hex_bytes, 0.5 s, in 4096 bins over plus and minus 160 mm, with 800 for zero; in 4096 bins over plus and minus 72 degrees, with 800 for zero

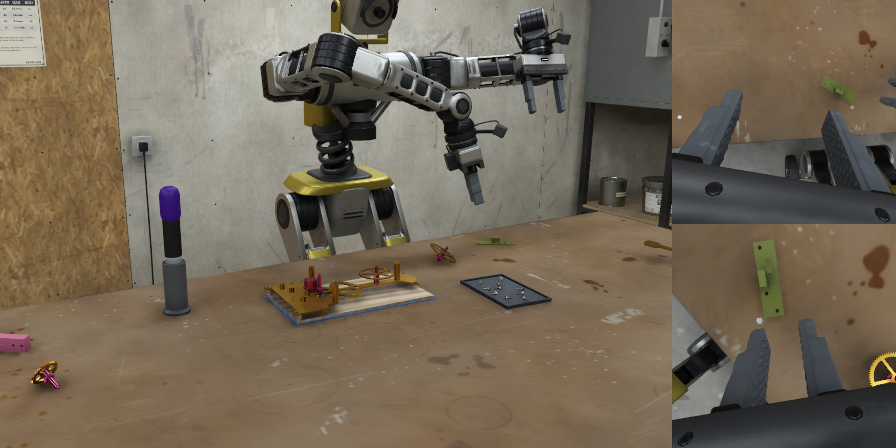R 311 337 1513, 28 96 1, 4 0 -100, 24. L 484 150 1619, 10 91 -41, -97 0 -23, 62. Base. Camera 450, 0 25 97, 100 1 0

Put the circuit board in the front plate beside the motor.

90472D90380C81A7CFC818008008008008008006F3800800800
